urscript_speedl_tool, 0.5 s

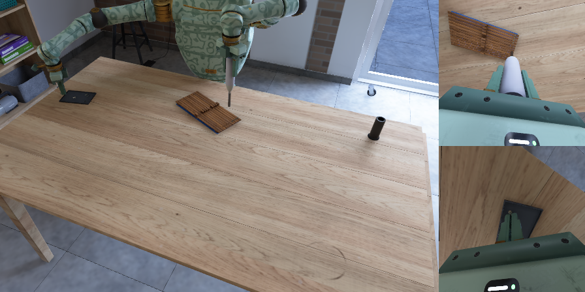R -740 901 1347, -1 100 0, -32 0 95, 2. L 47 673 1153, 0 100 0, 72 0 -69, 36. Base. Camera 948, 0 68 73, 100 -1 0

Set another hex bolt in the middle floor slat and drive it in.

speedl(in_tool([-0.043, -0.034, 0.000, 0.03, 0.08, -0.67]), a=5) # right
rq_move(255) # right
speedl(in_tool([0.000, 0.000, 0.000, 0.00, 0.00, 0.00]), a=5) # left
rq_move(195) # left
set_base([0.000, 0.000, 0.000])
